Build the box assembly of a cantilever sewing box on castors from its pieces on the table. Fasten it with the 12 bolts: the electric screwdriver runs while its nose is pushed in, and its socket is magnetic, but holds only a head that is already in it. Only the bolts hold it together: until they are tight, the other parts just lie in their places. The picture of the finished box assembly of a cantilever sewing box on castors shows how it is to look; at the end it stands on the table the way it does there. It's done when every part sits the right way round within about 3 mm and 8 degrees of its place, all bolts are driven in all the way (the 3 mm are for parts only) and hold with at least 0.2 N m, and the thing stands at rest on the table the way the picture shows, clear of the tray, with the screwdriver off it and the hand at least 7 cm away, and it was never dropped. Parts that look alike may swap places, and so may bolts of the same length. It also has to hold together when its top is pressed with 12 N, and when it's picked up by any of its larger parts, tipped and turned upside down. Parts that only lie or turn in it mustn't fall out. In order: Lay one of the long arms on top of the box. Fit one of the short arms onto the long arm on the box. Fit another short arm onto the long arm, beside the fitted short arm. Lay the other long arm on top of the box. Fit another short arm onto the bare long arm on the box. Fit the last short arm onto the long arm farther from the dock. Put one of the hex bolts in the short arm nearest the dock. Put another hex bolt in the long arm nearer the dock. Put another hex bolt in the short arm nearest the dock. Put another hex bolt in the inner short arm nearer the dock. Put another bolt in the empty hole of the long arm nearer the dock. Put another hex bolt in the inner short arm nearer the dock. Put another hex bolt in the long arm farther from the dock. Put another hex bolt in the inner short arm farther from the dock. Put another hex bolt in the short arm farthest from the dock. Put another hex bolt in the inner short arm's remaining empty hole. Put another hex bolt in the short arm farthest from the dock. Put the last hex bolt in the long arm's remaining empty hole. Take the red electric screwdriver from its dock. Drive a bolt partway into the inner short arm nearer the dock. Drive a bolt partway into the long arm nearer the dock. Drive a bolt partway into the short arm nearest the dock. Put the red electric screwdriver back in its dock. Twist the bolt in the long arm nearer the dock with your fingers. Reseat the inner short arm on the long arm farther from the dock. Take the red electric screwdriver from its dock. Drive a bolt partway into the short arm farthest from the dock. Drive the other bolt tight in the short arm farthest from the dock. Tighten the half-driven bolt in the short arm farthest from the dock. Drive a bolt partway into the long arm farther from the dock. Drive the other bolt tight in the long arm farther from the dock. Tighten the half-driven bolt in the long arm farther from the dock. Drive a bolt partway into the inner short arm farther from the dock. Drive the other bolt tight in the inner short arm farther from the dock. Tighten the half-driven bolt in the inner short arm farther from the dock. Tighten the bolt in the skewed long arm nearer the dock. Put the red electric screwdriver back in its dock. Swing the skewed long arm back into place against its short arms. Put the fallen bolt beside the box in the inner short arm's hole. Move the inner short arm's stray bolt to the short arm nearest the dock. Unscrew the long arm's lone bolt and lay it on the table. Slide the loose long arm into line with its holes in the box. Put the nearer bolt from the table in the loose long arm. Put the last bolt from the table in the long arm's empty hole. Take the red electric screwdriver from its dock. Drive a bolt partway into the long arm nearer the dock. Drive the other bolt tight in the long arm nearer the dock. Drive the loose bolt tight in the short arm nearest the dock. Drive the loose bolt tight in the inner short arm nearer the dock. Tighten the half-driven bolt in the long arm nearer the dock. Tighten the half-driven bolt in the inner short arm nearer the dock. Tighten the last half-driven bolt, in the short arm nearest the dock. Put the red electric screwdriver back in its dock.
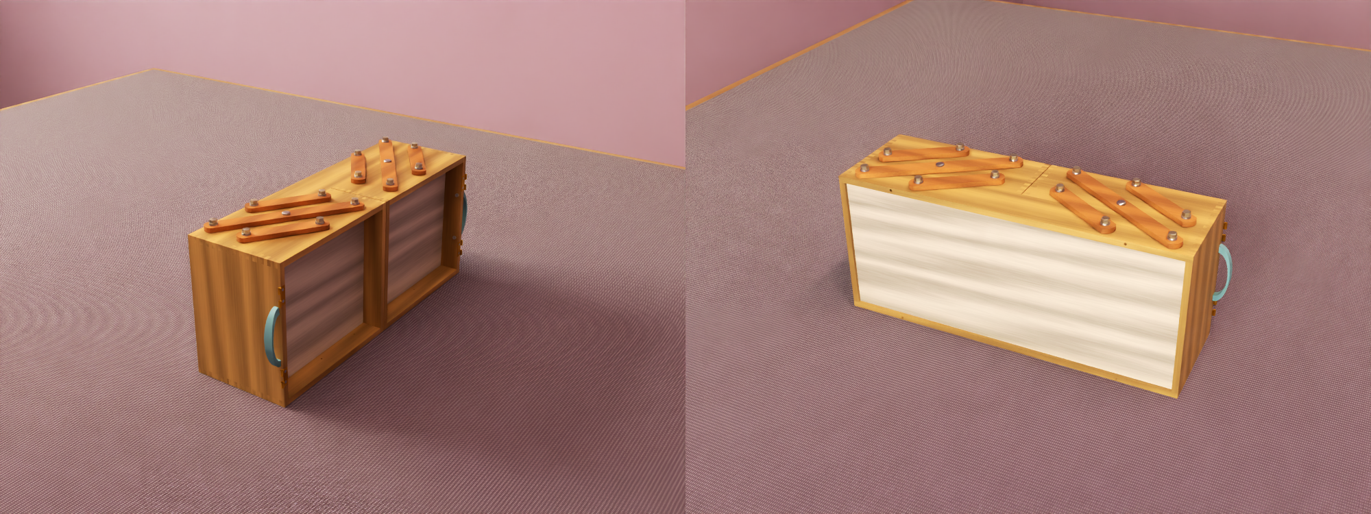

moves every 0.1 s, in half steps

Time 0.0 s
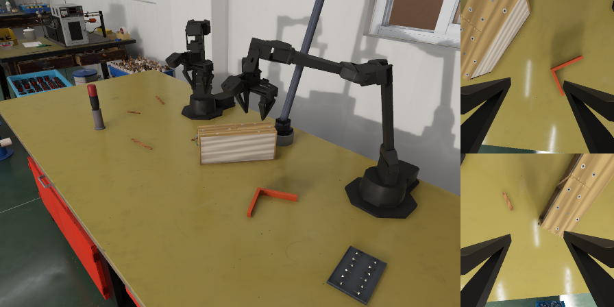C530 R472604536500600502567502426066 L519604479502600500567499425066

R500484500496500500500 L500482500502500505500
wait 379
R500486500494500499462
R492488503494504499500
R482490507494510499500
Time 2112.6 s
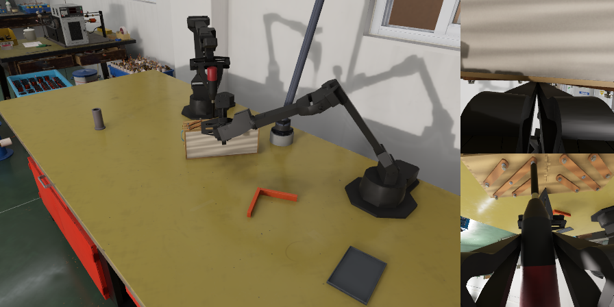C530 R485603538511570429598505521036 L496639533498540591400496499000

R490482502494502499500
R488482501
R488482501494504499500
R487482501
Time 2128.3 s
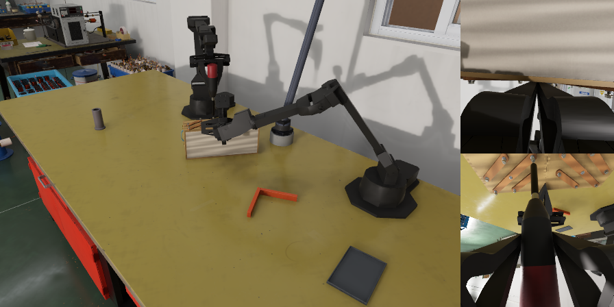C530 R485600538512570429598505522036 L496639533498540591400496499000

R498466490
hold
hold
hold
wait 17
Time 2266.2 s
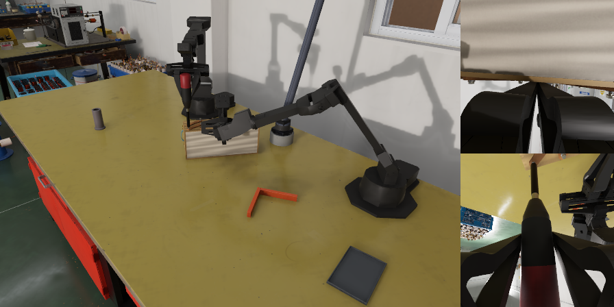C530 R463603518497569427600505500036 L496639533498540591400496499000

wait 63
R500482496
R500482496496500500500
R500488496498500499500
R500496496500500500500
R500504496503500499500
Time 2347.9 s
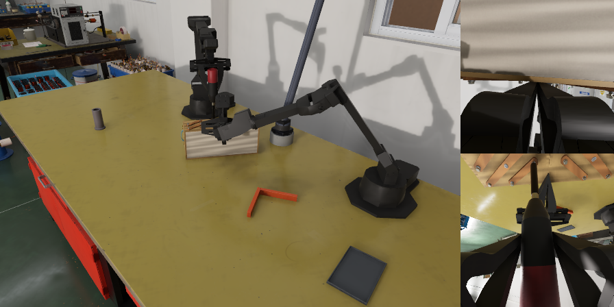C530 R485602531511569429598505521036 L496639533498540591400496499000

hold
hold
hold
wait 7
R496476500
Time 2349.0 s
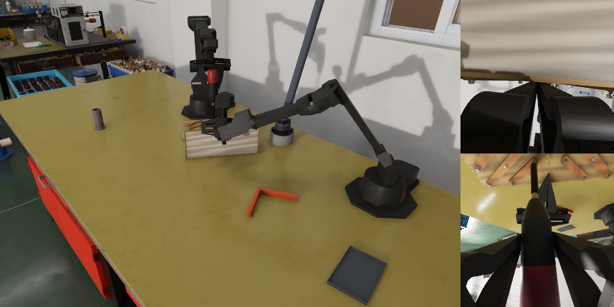C530 R485602531511569429598505521036 L496639533498540591400496499000

R495484496494502499500
R496488494496500498500
R501484494
R501480492494500499500
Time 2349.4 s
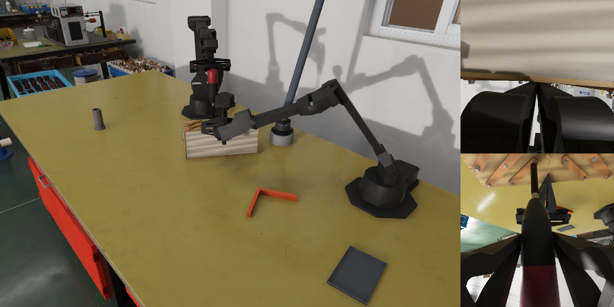C530 R485603531512569429598505521036 L496639533498540591400496499000

R501478492494500499500
R504476491
hold
R507476490494498499500
hold
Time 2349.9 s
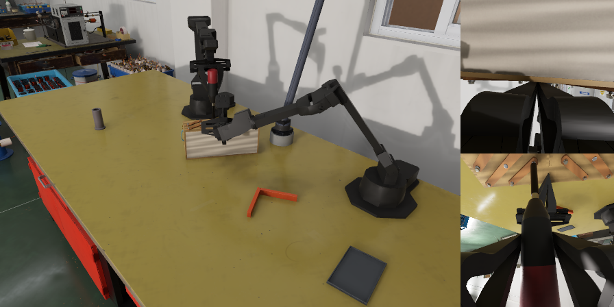C530 R485603531511569429598505521036 L496639533498540591400496499000

R507474490
R507476490
hold
R509482491494498499500
R508484492
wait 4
R501484492494500499500
R497484492
R497484492494502499500
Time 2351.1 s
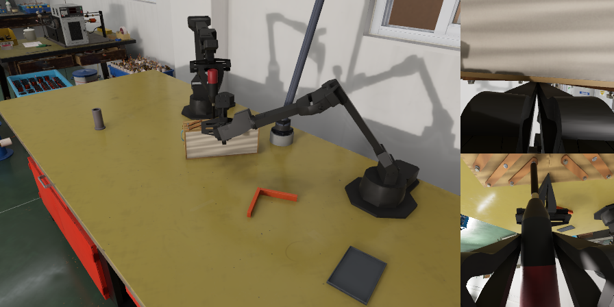C530 R486603531511569429598505521036 L496639533498540591400496499000

R495484491
hold
R499482493495500498500
R502482495
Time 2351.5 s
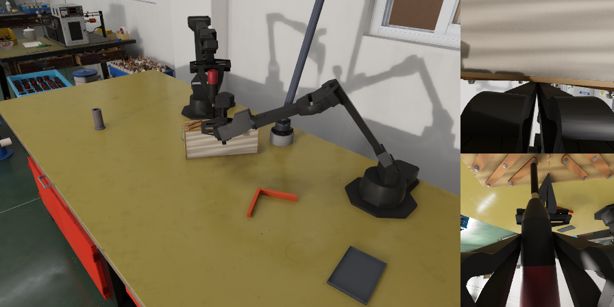C530 R486603530511570429598505521036 L496639533498540591400496499000

R506482496494498499500
hold
hold
R505482494
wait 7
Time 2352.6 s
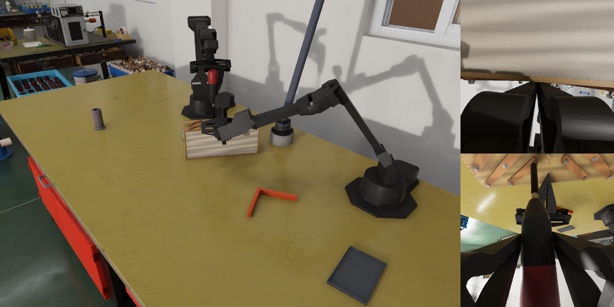C530 R486603530511570429598505521036 L496639533498540591400496499000

hold
hold
hold
hold
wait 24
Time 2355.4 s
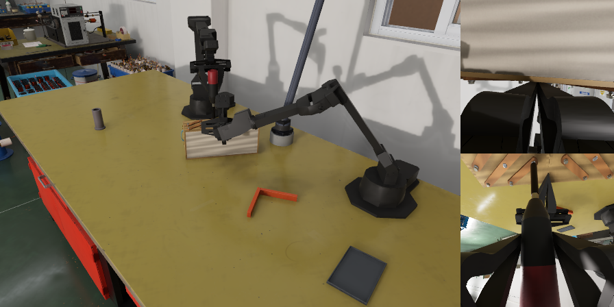C530 R486603530511570429598505521036 L496639533498540591400496499000

R502486496496500498500
R499492497498500499500
R497494497
R497496497500500500500
R499504497503500499500
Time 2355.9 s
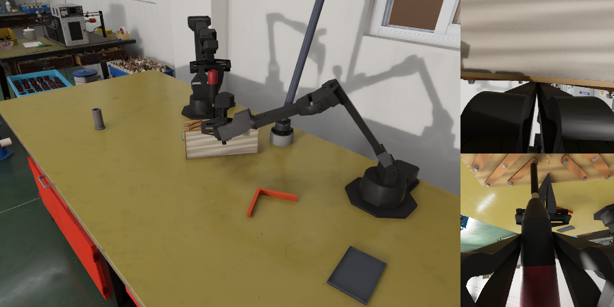C530 R486603530512570429598505521036 L496639533498540591400496499000

R499514497506500501500
R499514497
R501512498
R500512500
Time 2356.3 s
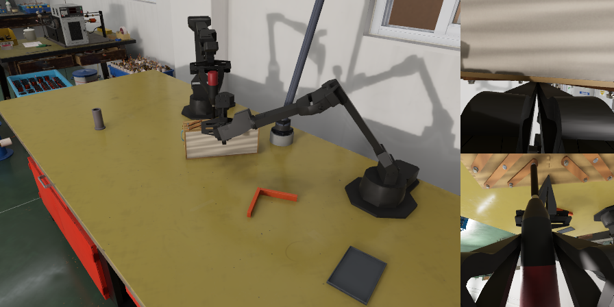C530 R486604530512571430598505521036 L496639533498540591400496499000

R500514500
R499514502506500501500
R500514500
hold
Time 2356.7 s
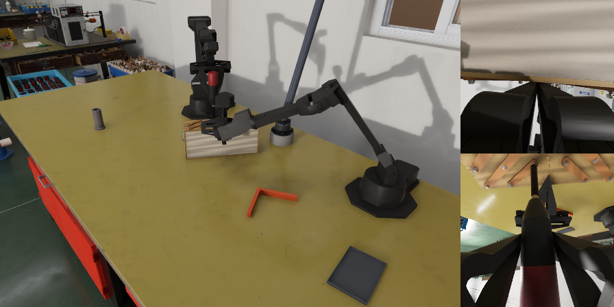C530 R486604530512571430598505522036 L496639533498540591400496499000

hold
R499514502
hold
R499514502
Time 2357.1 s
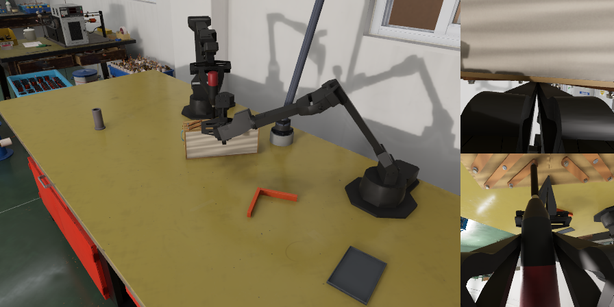C530 R486604530512571431597505522036 L496639533498540591400496499000

hold
hold
R499514502
hold
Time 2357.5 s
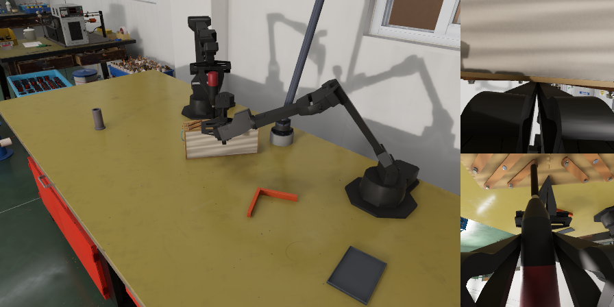C530 R486605530512571431598505522036 L496639533498540591400496499000

hold
R499514502
hold
hold
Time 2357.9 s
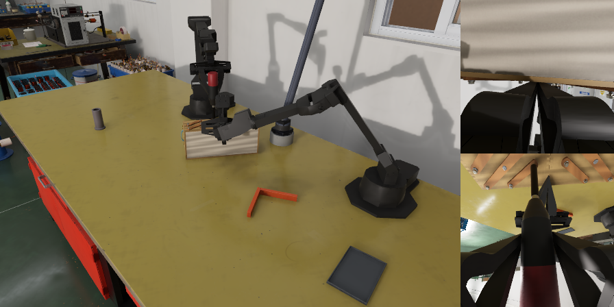C530 R486605530512571431598505522036 L496639533498540591400496499000

R499514502
hold
hold
R499514502
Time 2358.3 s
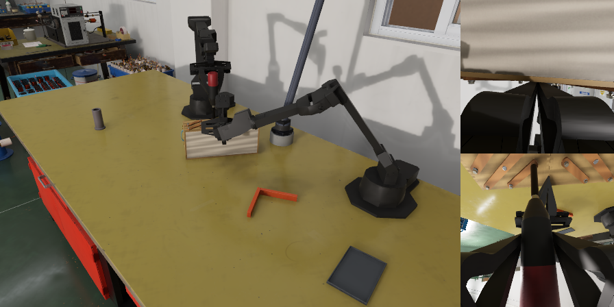C530 R486605530512571431598505522036 L496639533498540591400496499000

hold
hold
R499514502
hold
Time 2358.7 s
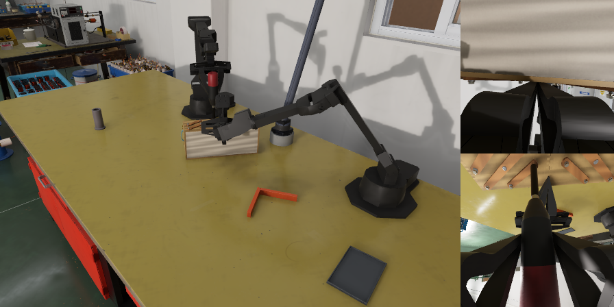C530 R486605530512571431598505522036 L496639533498540591400496499000

hold
R499514502
hold
R499514502
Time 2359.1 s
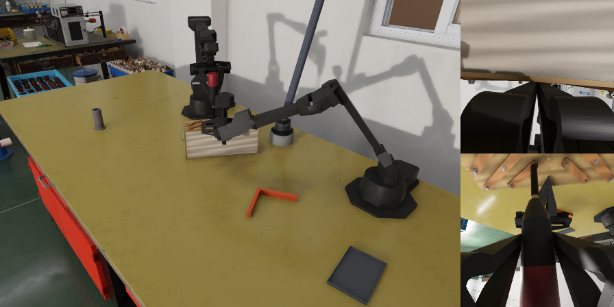C530 R486605530512571431598505522036 L496639533498540591400496499000

R500516500
hold
hold
R499514502
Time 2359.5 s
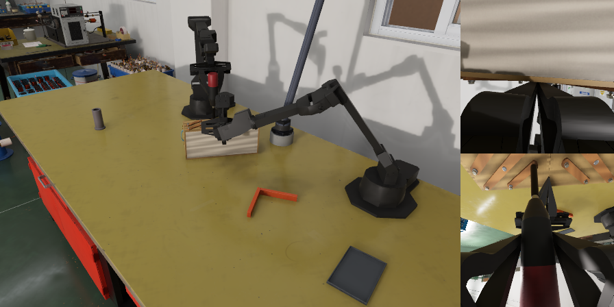C530 R486605530512571431597505522036 L496639533498540591400496499000

hold
hold
hold
hold
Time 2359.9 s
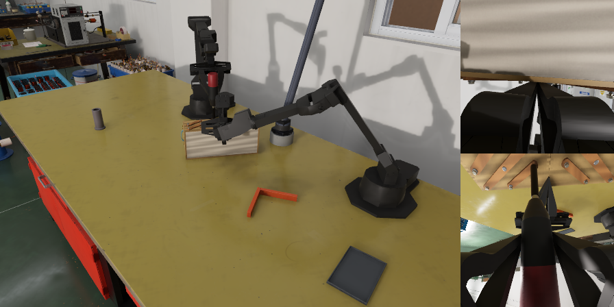C530 R486605530512571431597505522036 L496639533498540591400496499000

hold
hold
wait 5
R500502500500502500500
R500472496492500499500
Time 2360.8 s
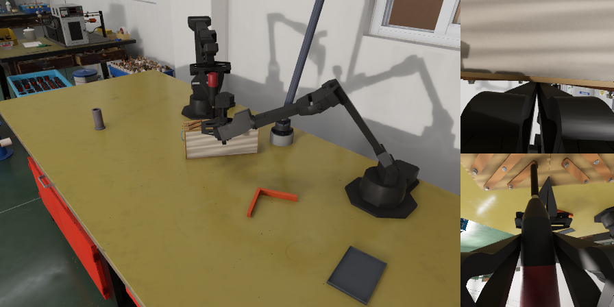C530 R486605530511571431598505521036 L496639533498540591400496499000

R499450493486500498500
R500440491
R500438491486500498500
R499432493
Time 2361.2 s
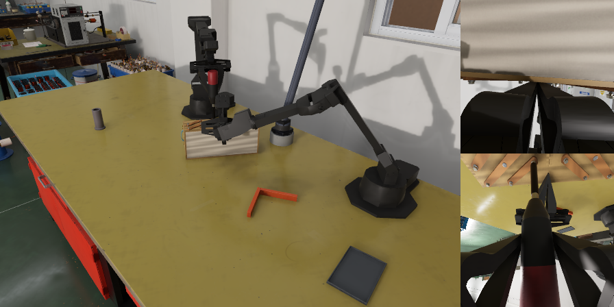C530 R486603530512571430598505521036 L496639533498540591400496499000

R498436495487500499500
R499438497
R498438499490500498500
R497442497
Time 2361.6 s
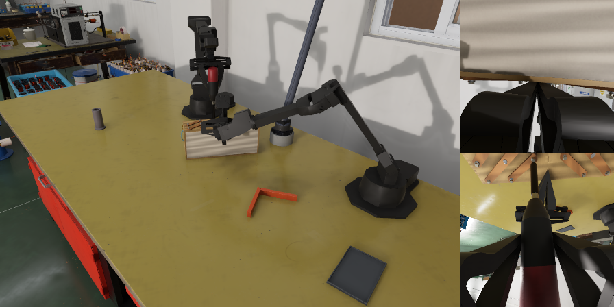C530 R486601530512571430598505521036 L496639533498540591400496499000

R497444497
hold
hold
hold
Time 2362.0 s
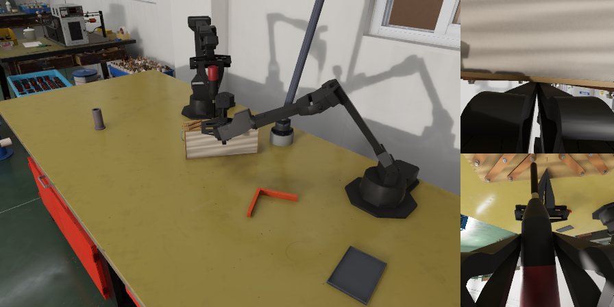C530 R486599530512571431598505522036 L496639533498540591400496499000

hold
hold
hold
hold
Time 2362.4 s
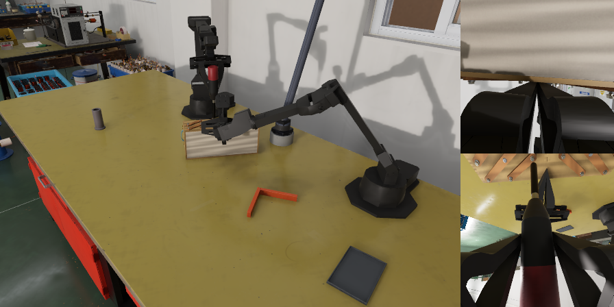C530 R486599530512571431598505522036 L496639533498540591400496499000

hold
hold
hold
hold
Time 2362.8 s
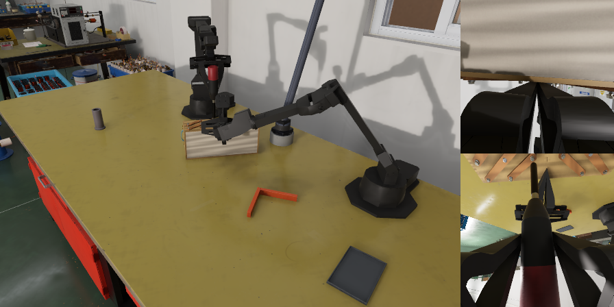C530 R486599530512571431598505522036 L496639533498540591400496499000

hold
hold
hold
hold
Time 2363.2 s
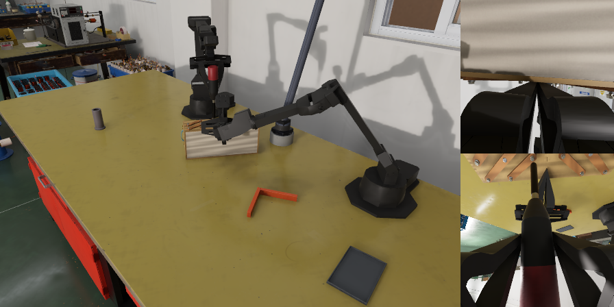C530 R486599530512571431598505522036 L496639533498540591400496499000

hold
hold
R495456496487500499500
hold
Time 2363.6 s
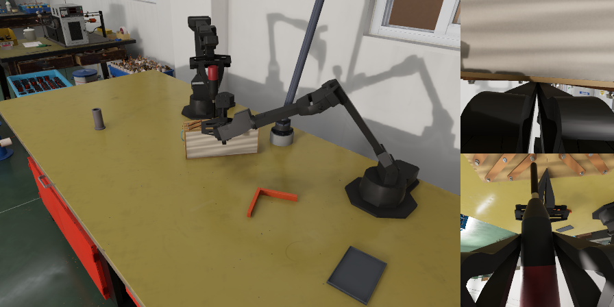C530 R486599530512571431597505522036 L496639533498540591400496499000

hold
hold
hold
hold
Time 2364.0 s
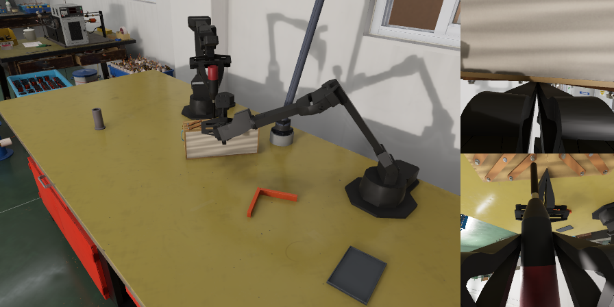C530 R486599530512571431597505522036 L496639533498540591400496499000

hold
hold
hold
hold
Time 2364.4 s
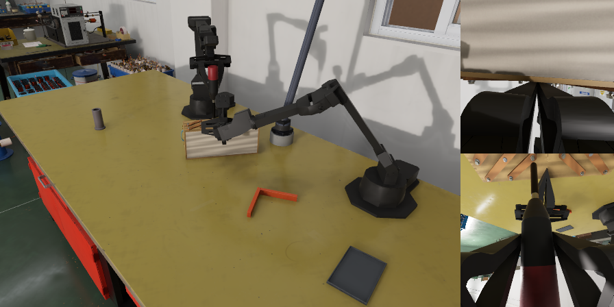C530 R486599530512571431597505522036 L496639533498540591400496499000

hold
hold
hold
hold
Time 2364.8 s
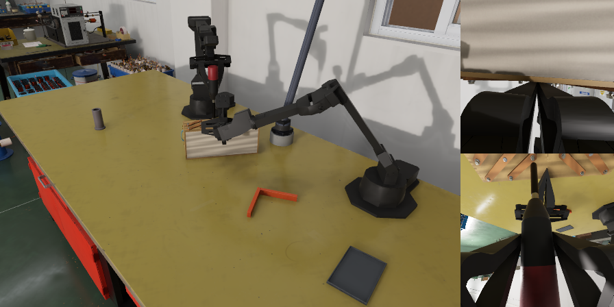C530 R486599530512571431597505522036 L496639533498540591400496499000

hold
hold
hold
hold
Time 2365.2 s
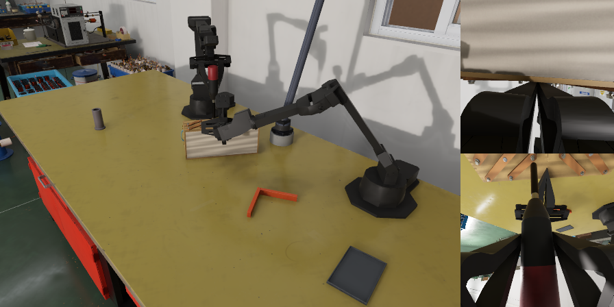C530 R486599530512571431597505522036 L496639533498540591400496499000

hold
hold
hold
hold
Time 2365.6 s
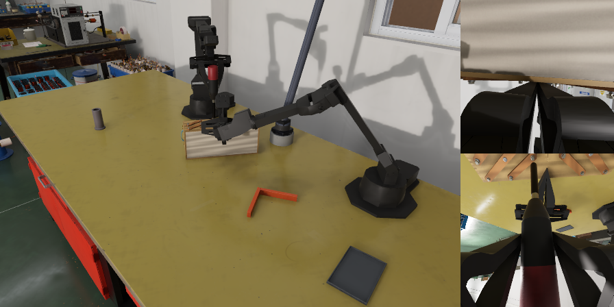C530 R486599530512571431597505522036 L496639533498540591400496499000

hold
hold
hold
hold
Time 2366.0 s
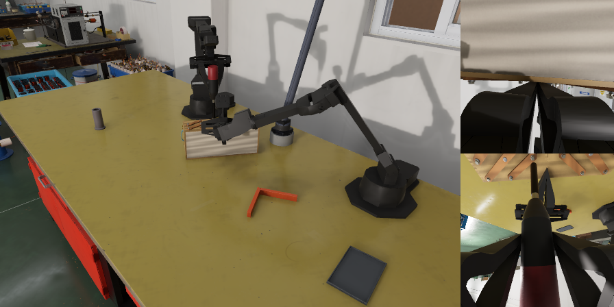C530 R486599530512571431597505522036 L496639533498540591400496499000

hold
hold
hold
hold
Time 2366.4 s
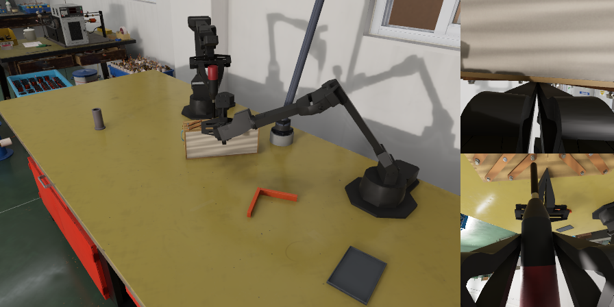C530 R486599530512571431597505522036 L496639533498540591400496499000

hold
hold
hold
hold
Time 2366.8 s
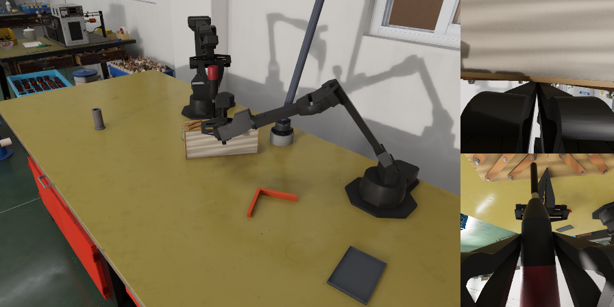C530 R486599530512571431597505522036 L496639533498540591400496499000

hold
hold
hold
hold
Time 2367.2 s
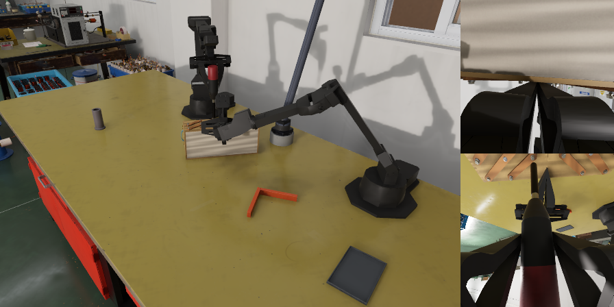C530 R486599530512571430597505522036 L496639533498540591400496499000

hold
hold
hold
hold
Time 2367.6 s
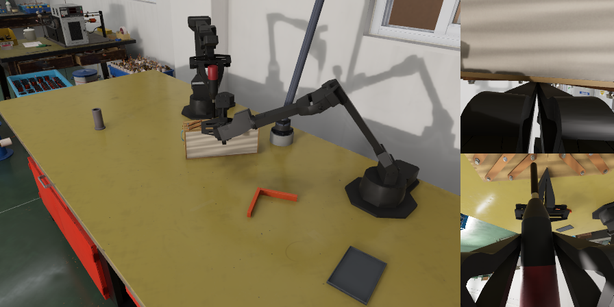C530 R486599530512571430597505522036 L496639533498540591400496499000

hold
hold
hold
hold
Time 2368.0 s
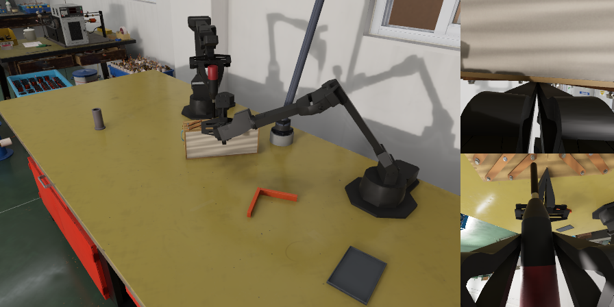C530 R486599530512571430597505522036 L496639533498540591400496499000

hold
hold
hold
hold
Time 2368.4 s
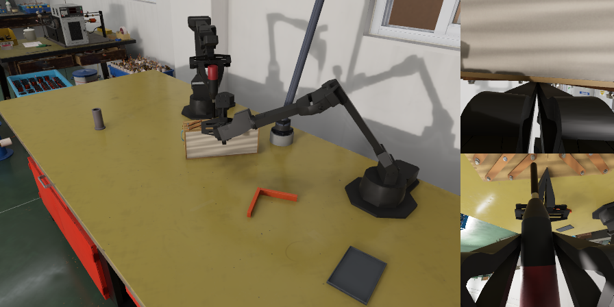C530 R486599530512571430597505522036 L496639533498540591400496499000

hold
hold
hold
hold
